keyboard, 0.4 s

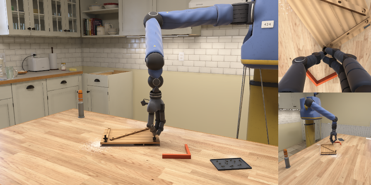R 84 441 1239, 1 100 2, 60 -3 80, 0, tips 0 -10 176, 15 11 178, -15 4 176. Base. Camera 523, 0 19 98, 100 0 0

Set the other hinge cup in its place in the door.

> a2 f9 k2 e1 l1
